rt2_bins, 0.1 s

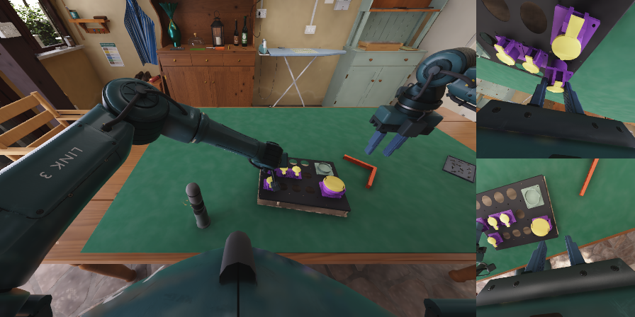R 449 -396 241, -1 0 -100, -16 -99 0, 37. L 545 -126 92, 62 -21 -76, 16 98 -14, 31. Base. Head 0 44. Camera 111 0 535, 72 0 -70, 0 -100 0

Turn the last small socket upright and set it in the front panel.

0 128 128 128 128 128 128 169 128 127 128 133 126 129 255 128 128 128 128 128
